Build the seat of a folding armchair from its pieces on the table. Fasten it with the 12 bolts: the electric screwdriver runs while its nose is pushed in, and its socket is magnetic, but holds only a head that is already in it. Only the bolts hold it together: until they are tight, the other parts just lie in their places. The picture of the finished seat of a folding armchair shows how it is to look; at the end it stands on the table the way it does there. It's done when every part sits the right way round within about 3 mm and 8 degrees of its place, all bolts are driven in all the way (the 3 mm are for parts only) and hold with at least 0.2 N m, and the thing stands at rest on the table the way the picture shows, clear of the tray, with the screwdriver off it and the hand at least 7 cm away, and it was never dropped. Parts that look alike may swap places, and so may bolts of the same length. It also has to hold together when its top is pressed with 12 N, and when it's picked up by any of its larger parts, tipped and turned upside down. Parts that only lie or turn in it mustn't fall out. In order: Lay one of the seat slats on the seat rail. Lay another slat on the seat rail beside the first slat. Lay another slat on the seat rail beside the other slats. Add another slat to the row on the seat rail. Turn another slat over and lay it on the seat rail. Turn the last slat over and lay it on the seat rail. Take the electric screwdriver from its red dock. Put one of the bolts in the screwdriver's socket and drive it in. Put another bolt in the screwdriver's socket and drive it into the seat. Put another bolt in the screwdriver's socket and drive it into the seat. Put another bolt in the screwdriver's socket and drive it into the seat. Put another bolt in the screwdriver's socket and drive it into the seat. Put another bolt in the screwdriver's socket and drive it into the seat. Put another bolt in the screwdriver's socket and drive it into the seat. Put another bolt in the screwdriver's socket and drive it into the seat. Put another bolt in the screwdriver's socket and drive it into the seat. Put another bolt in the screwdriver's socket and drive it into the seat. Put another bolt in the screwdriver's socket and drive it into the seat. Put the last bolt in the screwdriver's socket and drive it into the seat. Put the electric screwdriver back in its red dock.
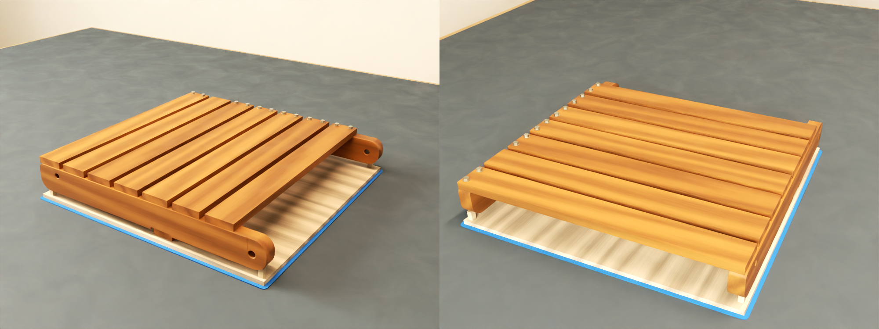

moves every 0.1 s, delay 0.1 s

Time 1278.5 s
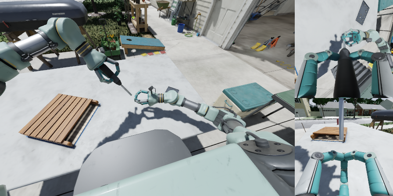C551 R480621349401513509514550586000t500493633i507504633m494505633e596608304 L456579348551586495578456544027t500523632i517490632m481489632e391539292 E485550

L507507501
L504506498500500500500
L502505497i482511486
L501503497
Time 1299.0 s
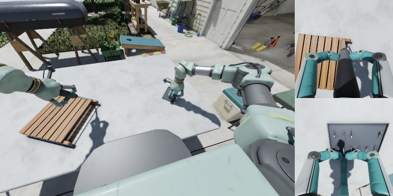C551 R550640372500600501584500554010t500487633i511506632m489506632e600560325 L397595334506587549590474536027t500523632i517490632m481489632e359540245 E485550

hold
hold
hold
hold
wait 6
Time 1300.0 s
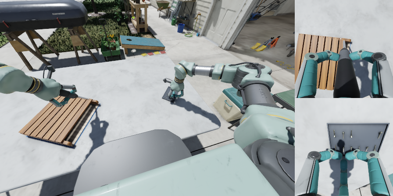C551 R550640372500600501584500554010t500487633i511506632m489506632e600560325 L397595334506587549590474536027t500523632i517490632m481489632e359540245 E485550

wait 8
Lm519510486
hold
hold
hold
hold
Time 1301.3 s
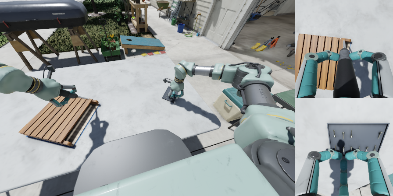C551 R550640372500600501584500554010t500487633i511506632m489506632e600560325 L397595334506587549590474536027t500523632i517490632m481489632e359540245 E485550

Lm519511486
hold
R500500499
R500504498 L501499499
R500509498 L501500500
R500511498500501500500 L502500502
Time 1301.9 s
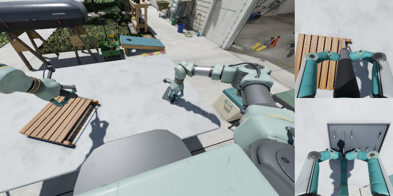C551 R550641372500600501584500554010t500487633i511506632m489506632e600560325 L398595334506587549590474536027t500523632i517490632m481489632e359540245 E485550

R501511498 L502500503
R501508499 L501501504
R501506499 L500502503501500500500
R500504499 L501502503
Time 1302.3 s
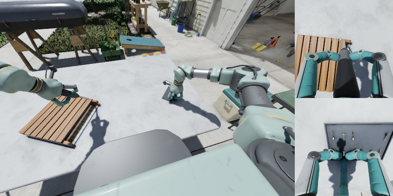C551 R550645371500600501585500553010t500487633i511506632m489506632e599563325 L398597335506587549590474536027t500523632i517490632m481489632e360541246 E485550

R500503499 L501501502
R500502499 L502499501
R500503499t500505499i496498500m504498500
R500503499t500505500m503498501 L501498499
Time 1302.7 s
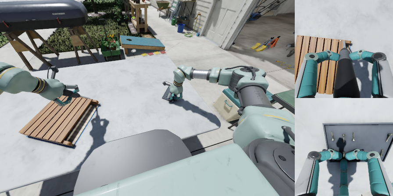C550 R550646372500600501585500553009t500487633i511506632m490506631e599564326 L398598337506587549590474536027t500523632i517490632m481489632e360541247 E485550

R500503499t500505500i496498500m503499501
Rt500505500i496497500m502499502
Rt500505500i496497500m502499502
Rt500500499i500500499
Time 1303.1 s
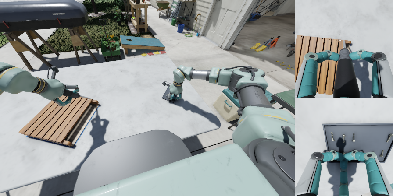C550 R550647372500600501585500553000t500492633i507504633m494504631e599564326 L398598337506587549590474536027t500523632i517490632m481489632e360542248 E485550

R501501499t500502498i498499498m500500501
R501499499t500504497i495497496m502498498
R501496499t500505497i493496496m503498498
R501493499i494497496
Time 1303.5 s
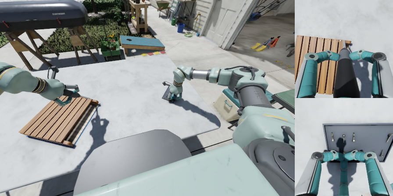C550 R550647372500600501585500553000t500493633i507504633m494504631e599564326 L398598337506587549590474536027t500523632i517490632m481489632e360542247 E485550

R501490499
R501488498 Lt500485491
R501486498
R500485498
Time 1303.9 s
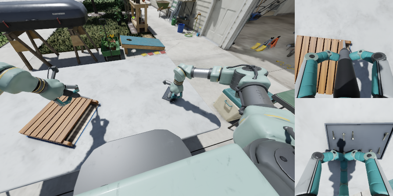C551 R550643371500600501585500553000t500493633i507504633m494504631e599562325 L398598337506587549590474536027t500523632i517490632m481489632e360542247 E485550

R500488499i495496496
R500493498
hold
R500498499
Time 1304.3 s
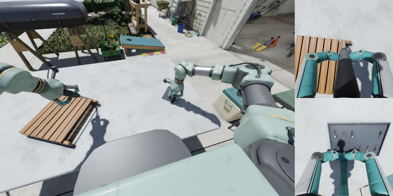C551 R550640371500600501585500553000t500493633i507504633m494504631e600560325 L398598337506587549590474536027t500523632i517490632m481489632e360541247 E485550

hold
hold
hold
hold
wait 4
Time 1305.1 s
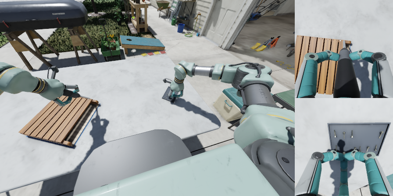C551 R550640371500600501585500553000t500493633i507504633m494504631e600560325 L398598337506587549590474536027t500523632i517490632m481489632e360542247 E485550

hold
hold
hold
hold
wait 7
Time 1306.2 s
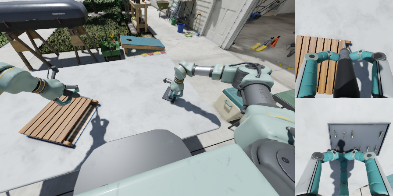C551 R550640371500600501585500553000t500493633i507504633m494504631e600560325 L398598337506587549590474536027t500523632i517490632m481489632e360542247 E485550

hold
hold
hold
hold
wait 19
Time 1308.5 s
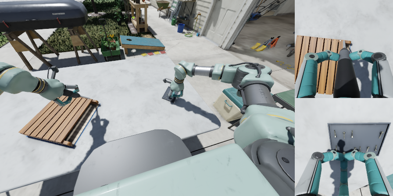C551 R550640371500600501585500553000t500493633i507504633m494504631e600560325 L398598337506587549590474536027t500523632i517490632m481489632e360542247 E485550

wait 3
L501499498
L501500498
L501501498
L500500498
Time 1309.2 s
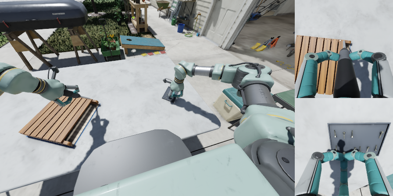C551 R550640371500600501585500553000t500493633i507504633m494504631e600560325 L398598336506587549590474536027t500523632i517490632m481489632e360542247 E485550

L500500497
hold
L501499498
L501499498
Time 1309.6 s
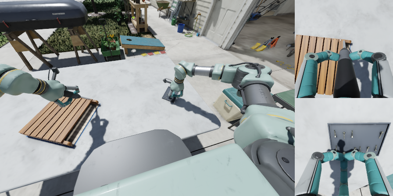C551 R550640371500600501585500553000t500493633i507504633m494504631e600560325 L398599336506587549590474536027t500523632i517490632m481489632e360542247 E485550

hold
L500498500498500501500
L500495505494500501500
L501492512490500501500
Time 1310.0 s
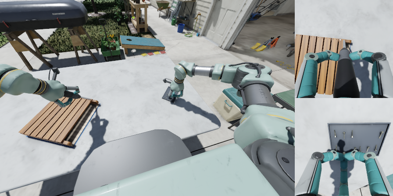C550 R550640371500600501585500553000t500493633i507504633m494504631e600560325 L398599336505588548590475536027t500523632i517490632m481489632e360542247 E485550

L503491517487500501500i482512485
L504491520485500502500m520511485
L503492522483500502500
L502492525482500502500
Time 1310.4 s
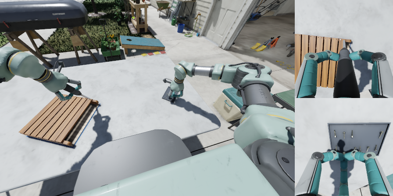C550 R550640371500600501585500553000t500493633i507504633m494504631e600560326 L399596343504595532590483539027t500523632i517490632m481489632e365537259 E485550

L502493526482500502500i481512485
L503495525483500502500
L503496522485500502500
Ri495495495 L502496518488499501500
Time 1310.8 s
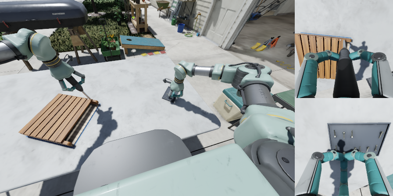C551 R550640371500600501585500553000t500493633i507504633m494504631e600560325 L399595352502600509591494542027t500523632i517490632m481489632e377531276 E485550

L502496511492499501500
L501497504i482511485
Lm519511485
hold
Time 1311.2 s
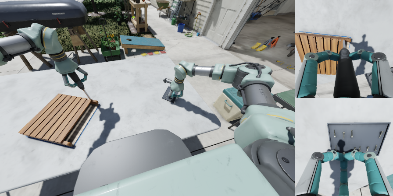C551 R550640371500600501585500553000t500493633i507504633m494504631e600560325 L400594356501600499590499543027t500523632i517491632m481489632e387530286 E485550

Li482511486
Lm519511486
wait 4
L500499498
hold
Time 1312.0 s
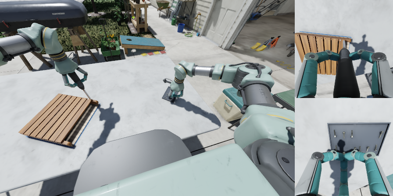C551 R550640371500600501585500553000t500493633i507504633m494504631e600560325 L400594356501600500590499543027t500523632i517491632m481489632e388530287 E485550

L500499499
L500499499501500499500
L500501499
L500502498
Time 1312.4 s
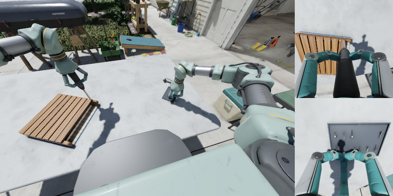C551 R550640371500600501585500553000t500493633i507504633m494504631e600560325 L400595356501600500590499543027t500523632i517491632m481489632e387530287 E485550

L501502498
L501503498
L500498499
Li482510486
